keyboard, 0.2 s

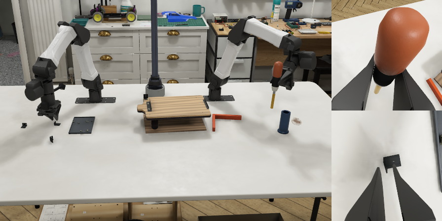R -485 803 1546, 0 100 0, 100 0 -9, 18. L 433 584 1441, -54 43 -73, -81 -2 59, 30. Camera 835, 0 44 90, 100 0 0

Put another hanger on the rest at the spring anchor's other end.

L> d39 f2 w19 q6 x11
